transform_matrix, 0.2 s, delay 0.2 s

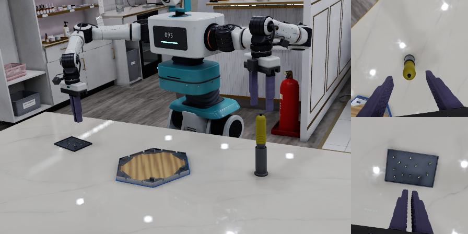R 512 -232 103, 0 0 -100, 5 -100 0, 8. L 307 578 254, 0 0 -100, 31 95 0, 70. Base. Camera 1464 1359 721, -66 -68 -34, -70 71 -7
right matrix: 0.999 0.049 0.002 0.512 0.049 -0.999 0.003 -0.232 0.002 -0.003 -1.000 0.103; gripper: 0.008
left matrix: -0.950 0.312 -0.003 0.307 0.312 0.950 -0.002 0.578 0.003 -0.003 -1.000 0.254; gripper: 0.070
base: 0.000 0.000 0.000

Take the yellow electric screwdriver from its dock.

right matrix: 0.989 0.145 0.001 0.515 0.145 -0.989 0.003 -0.234 0.002 -0.003 -1.000 0.100; gripper: 0.009
left matrix: -0.950 0.312 -0.003 0.307 0.312 0.950 -0.002 0.578 0.002 -0.003 -1.000 0.240; gripper: 0.054
